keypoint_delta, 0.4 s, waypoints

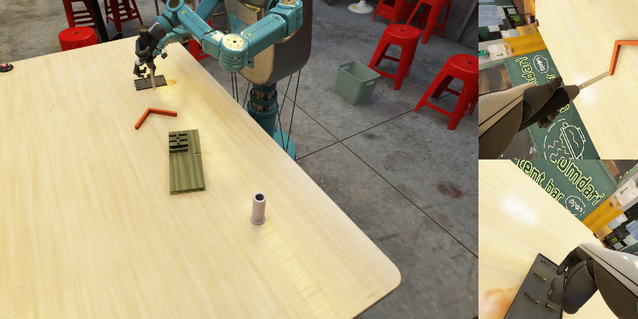R -448 800 1357, -4 100 0, -99 -4 -17, 3, tips 18 34 106, 18 60 108, 6 43 74. L -332 541 1022, -11 51 -85, 96 -15 -22, 0, tips 65 -96 79, 21 -37 81, 5 -34 71. Base. Camera 833, 0 71 71, 100 -1 0

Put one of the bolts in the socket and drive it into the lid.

R503512489495499500504500501t500500500i500500500m500500500 L500499500501501501501501501t500501501i501500493m500497492 B500500500
